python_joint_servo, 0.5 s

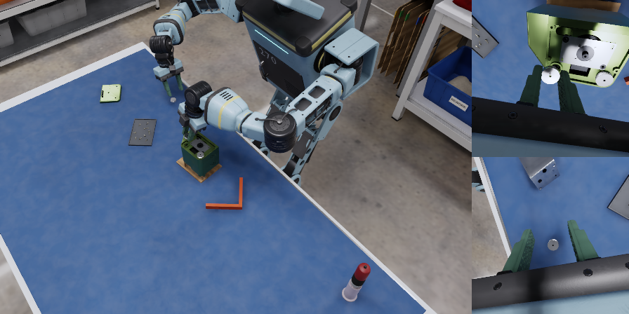R joints 34 67 -25 120 -101 83 -53, 366 -329 103, 0 28 -96, 100 0 0, 48. L joints 102 13 -90 92 -107 78 -100, 499 -34 174, 18 -16 -97, 3 99 -16, 23. Torso joints 456. Base. Camera 1017 871 1329, -40 -48 -78, -78 63 1
right.servo_j([0.590, 1.169, -0.437, 2.099, -1.768, 1.441, -0.928])
right.gripper.move(0.048)
left.servo_j([1.787, 0.225, -1.566, 1.609, -1.863, 1.354, -1.748])
left.gripper.move(0.023)
torso.move(0.456)
base.move(0.000, 0.000, 0.000)

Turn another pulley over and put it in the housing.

right.servo_j([0.581, 1.168, -0.556, 2.093, -2.056, 1.503, -0.870])
right.gripper.move(0.044)
left.servo_j([1.812, 0.127, -1.635, 1.504, -1.888, 1.446, -1.739])
left.gripper.move(0.000)
